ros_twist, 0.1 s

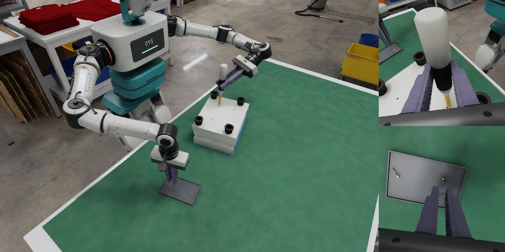R 539 -319 51, -1 2 -100, -94 -33 0, 11. L 459 140 231, -38 -80 -45, -90 43 0, 29. Base. Camera 916 -694 840, -45 58 -68, 79 61 0

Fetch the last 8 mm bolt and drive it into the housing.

right_twist: {linear: {x: 0.000, y: 0.000, z: 0.000}, angular: {x: 0.00, y: 0.00, z: 0.00}}
right_gripper: {position: 0.014}
left_twist: {linear: {x: 0.000, y: 0.000, z: 0.000}, angular: {x: 0.00, y: 0.00, z: 0.00}}
left_gripper: {position: 0.000}
cmd_vel: {linear: {x: 0.000, y: 0.000}, angular: {z: 0.00}}
